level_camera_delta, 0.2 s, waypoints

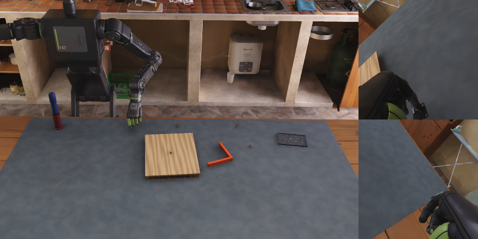R -868 939 1433, 2 100 -2, 50 -2 -87, 16, tips 17 25 107, 17 68 108, 7 44 74, -10 40 66, -21 39 59. L -242 1167 1605, 0 100 -2, 7 2 100, 0, tips 17 -38 105, 19 -56 107, 7 -44 66, -10 -42 58, -21 -41 53. Base. Camera 1201, 1 57 82, 100 -1 0

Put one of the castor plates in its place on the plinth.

R500500500500500500501t500500500i500500500m500500500r500500500l500500499 L499491500500500500501t500498499i500501500m500500500r500500500l501500500 B500500500
